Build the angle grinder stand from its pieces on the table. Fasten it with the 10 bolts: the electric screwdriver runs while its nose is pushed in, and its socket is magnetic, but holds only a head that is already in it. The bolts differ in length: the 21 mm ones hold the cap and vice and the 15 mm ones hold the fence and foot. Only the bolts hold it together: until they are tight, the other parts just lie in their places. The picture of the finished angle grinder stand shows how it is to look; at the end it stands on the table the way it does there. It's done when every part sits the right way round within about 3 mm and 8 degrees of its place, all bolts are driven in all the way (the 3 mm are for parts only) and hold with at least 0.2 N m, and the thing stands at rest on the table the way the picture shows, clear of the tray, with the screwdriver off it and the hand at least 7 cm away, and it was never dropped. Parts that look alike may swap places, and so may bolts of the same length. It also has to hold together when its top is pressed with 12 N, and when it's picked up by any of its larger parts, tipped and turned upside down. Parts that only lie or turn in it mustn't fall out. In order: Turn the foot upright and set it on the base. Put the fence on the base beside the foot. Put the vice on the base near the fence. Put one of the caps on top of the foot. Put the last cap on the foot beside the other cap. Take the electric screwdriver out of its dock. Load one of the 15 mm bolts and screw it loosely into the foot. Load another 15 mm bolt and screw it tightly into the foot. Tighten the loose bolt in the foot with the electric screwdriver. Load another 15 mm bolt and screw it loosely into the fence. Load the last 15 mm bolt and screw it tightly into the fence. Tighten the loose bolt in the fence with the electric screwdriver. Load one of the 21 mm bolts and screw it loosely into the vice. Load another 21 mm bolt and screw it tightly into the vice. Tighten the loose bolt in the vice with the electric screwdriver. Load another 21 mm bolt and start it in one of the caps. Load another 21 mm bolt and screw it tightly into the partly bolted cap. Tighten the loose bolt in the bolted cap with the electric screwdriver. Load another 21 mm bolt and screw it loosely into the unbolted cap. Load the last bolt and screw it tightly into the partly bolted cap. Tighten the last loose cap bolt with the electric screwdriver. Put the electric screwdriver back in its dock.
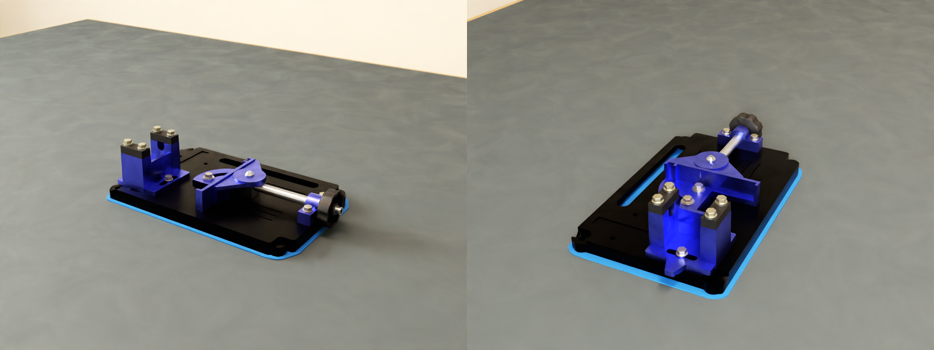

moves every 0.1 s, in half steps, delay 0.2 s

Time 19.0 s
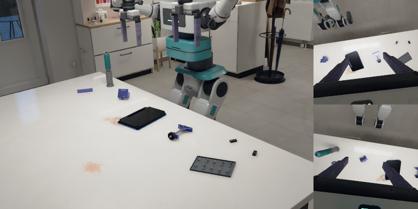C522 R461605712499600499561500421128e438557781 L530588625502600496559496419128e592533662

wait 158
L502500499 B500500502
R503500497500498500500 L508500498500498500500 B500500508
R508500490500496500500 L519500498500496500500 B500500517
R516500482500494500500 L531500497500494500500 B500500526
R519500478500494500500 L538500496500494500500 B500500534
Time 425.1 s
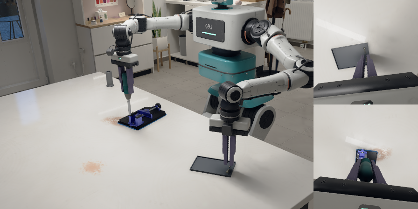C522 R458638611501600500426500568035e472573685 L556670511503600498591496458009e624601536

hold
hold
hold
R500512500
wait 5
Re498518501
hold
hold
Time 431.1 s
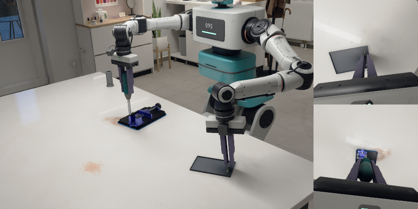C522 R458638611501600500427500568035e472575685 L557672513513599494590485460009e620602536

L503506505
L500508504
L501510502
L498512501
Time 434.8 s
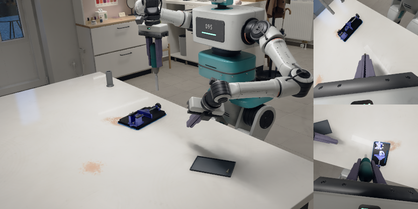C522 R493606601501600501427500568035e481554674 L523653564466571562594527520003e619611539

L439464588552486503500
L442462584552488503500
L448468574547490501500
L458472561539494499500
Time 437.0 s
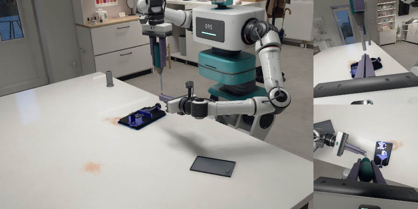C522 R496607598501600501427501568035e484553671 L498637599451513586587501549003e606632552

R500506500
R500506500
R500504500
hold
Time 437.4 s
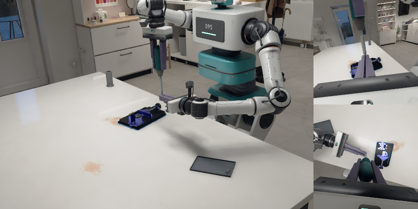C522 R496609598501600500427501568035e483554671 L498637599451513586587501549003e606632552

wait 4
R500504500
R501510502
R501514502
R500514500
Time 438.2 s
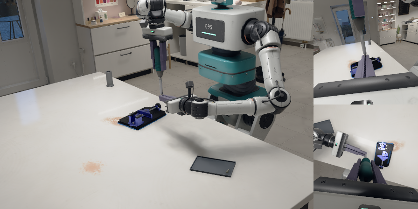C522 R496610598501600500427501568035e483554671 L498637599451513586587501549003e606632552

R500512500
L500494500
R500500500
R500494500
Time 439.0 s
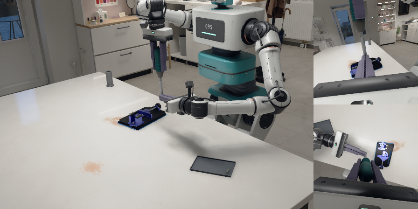C522 R496610598501600500427501568035e483555671 L498637599451513586587501549002e606632552

L500498500501500502514
L500500500500500500512
hold
hold
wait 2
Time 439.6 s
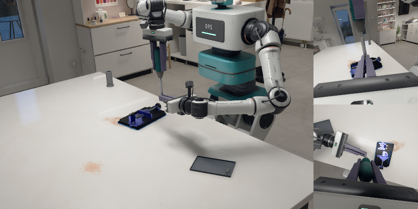C522 R496611598501600500427500568035e483555671 L498637599452513586587501549015e606632552

hold
R500486500
R498470501
R486476502 L507500492
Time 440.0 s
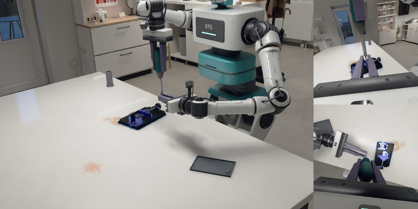C522 R496611598501600501427501568035e483555671 L498637599451513586587501549014e606632552

R464498508 L516500477
R441526512 L525506460501498493500
R429548513 L535510446500498480500
R425558515501500502500 L541516437498494461500
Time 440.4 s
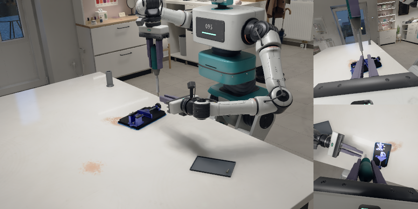C522 R491609599501600500427501568035e483554672 L501637596451513586587500549014e607631552

R427558514 L546524428497488440500
R436550514 L553530423496482429500
R446542512 L554530422495478427503
R459534508 L553530420494472430500
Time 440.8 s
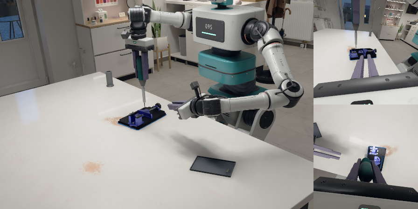C522 R475621602501600501427500568035e478561676 L509641581453532582578472555014e614622545

R476526505 L553530420492468431497
R490516502 L555530419491464434500
R496504502 L557528419488458435500
L557526419487454438500
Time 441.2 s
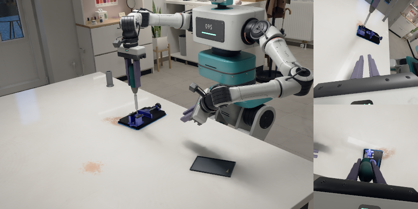C522 R467629604501600501427500568035e476566678 L519648564460559570540442571017e620608538

L557526419487452442500
L557526419484448446500
L556524417479446450500
L556522417476444454500
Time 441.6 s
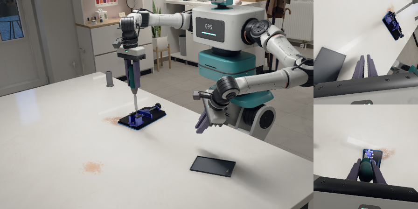C522 R467629604501600501427500568035e475566678 L530654545470581551485444581011e624599536

R500498500500498500500 L558522416475440456503
L558522416473438462500
R502498499500500500500 L556520417471440467500
L546524428473448475495
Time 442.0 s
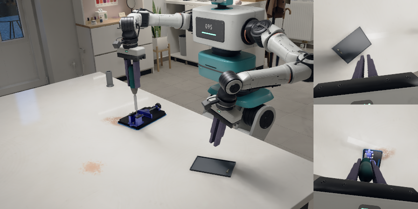C522 R467629604501600501426500568035e475566678 L542660526484596525435471571011e625595535

L535530446478460481500
L521534468486476489500
L508532488
L502524499
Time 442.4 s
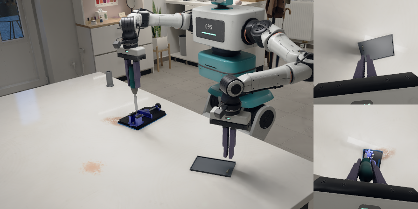C522 R467629604501600501427500568035e476566678 L552666511496600504411495546008e626594535

L501510502498500501500
hold
hold
hold
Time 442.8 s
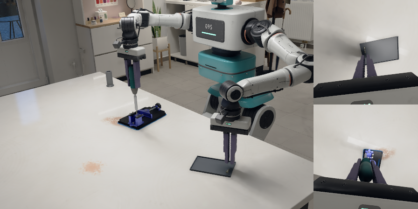C522 R467629604501600501427500568035e476566678 L552670510497600502410496544008e625596535

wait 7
R500500500
R500504500
R498506501
R498506501
R501506502
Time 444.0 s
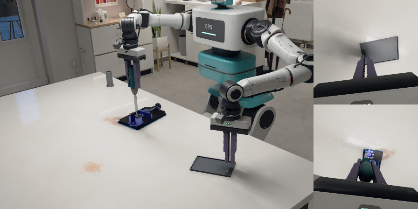C522 R467630604501600501426500568035e475566678 L552670510497600502410496544008e626596535

R503506501
R500504500
R500504500
R500504500
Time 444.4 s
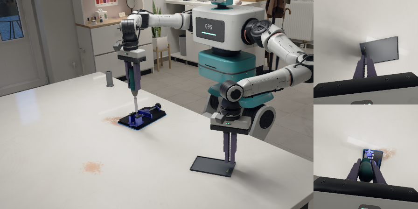C522 R467632604501600501427500568035e475567678 L552670510497600502410496544008e626596535

R498504501
R498504501
R500506500
R501508502
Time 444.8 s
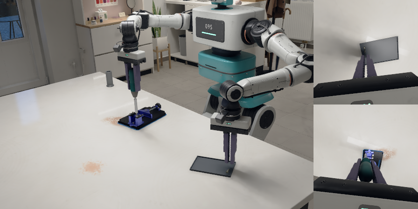C522 R467633604501600501426500568035e475568678 L552670510497600502410496544008e626596535

R501508502
R500506500
R500506500
R500504500
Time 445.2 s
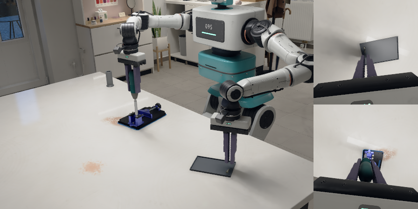C522 R467635604501600501427500568035e475569679 L552670510497600502410496544008e626596535

hold
hold
R500498500
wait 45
R499500498 L499502498499500498500
R498500496 L497502495497500495500
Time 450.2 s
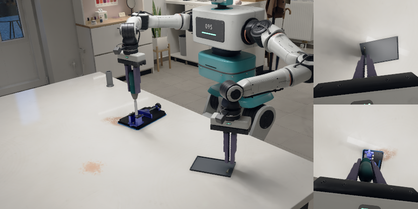C522 R467635604501600501427500568035e475569679 L552670510497600502410496544008e626596535

R500500496 L497504493497500493500
R504500498 L497504495497502493500
R504500500 L497504495497502495500
R503500503 L497504495497500495500
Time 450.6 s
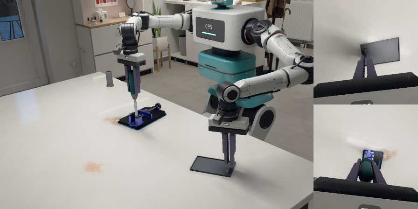C522 R466635603501600501427500568035e475569678 L552671509501600500410500544008e623597535

R502500504 L497504495497500493500
R500500504 L497504493495500494500
R497500503 L497504493495502494500
R496500500 L497504495497502493500
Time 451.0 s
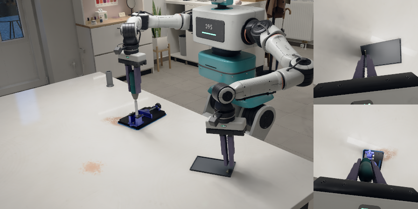C522 R467635604500600500427500568035e475569679 L551672508505600498411506545008e620598535

L496504495
R498500496 L497506493
L499508494
R502500499 L499510498
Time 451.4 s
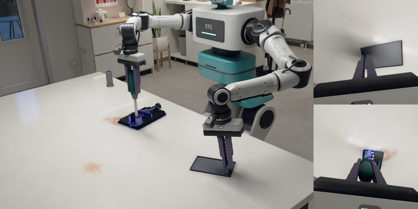C522 R467636604501600501426500568035e475569679 L550673507509600496411510545008e616600535

L500510500
L500508500
L496506502
L494504505
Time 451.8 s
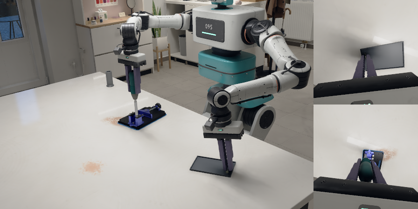C522 R467636604500600501426500568035e475569678 L550675506509600496411510545008e615600535

L494502505503500505500
L496502502506500513500
L502504499508500516500
L500506500508500516500
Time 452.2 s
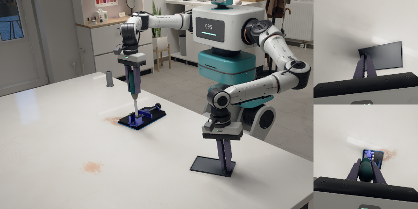C522 R467636604501600501427500568035e475569678 L549676507506600497411507546008e615601535

L500504500505500511500
hold
hold
hold
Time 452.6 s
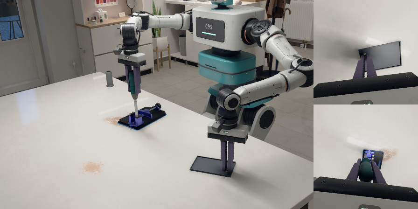C522 R467636604500600501427500568035e475569678 L549676507497600502411496546008e621599535

hold
L500502500500500500492
hold
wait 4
R500500500 L500498500
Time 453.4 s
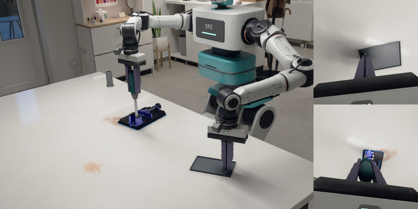C522 R467636604501600501427500568035e475569678 L549676507497600502411496546003e621599535

R500502500 L500484500
R500504500 L495468504503502501500
R500508500 L486460522509514505500
R500512500 L475462542516528510500
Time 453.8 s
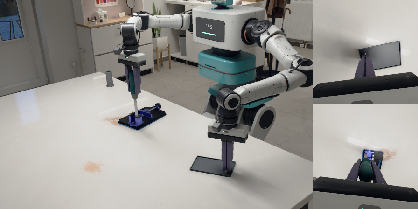C522 R467636604501600501427500568035e475569678 L549675507497600502411496546003e621599535

L461468564523542520500
R500510500 L449474581528552527500
R500510500 L444476588528556531500
L443474590526556537500
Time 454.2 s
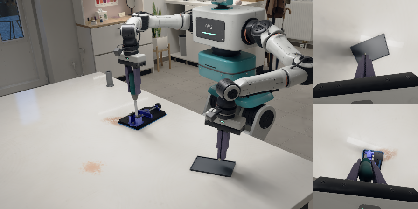C522 R467636604500600501427500568035e475570678 L544667516490599514423483561003e622597535

R500510500 L444472590523556540500
L444472590523554545500
R500510500 L443472590520552548500
R500506500 L444472590517548552500
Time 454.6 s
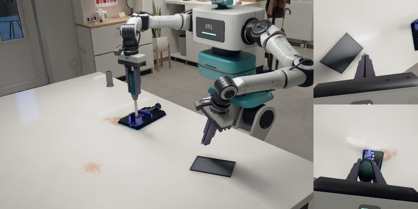C522 R467637604500600501427500568035e475570678 L532660537476589539463455581003e621600535

R500494500 L446472589514546553500
R500476500 L445470587513544556500
R500456500 L445468587512540559500
R504434498 L448466588511536563500
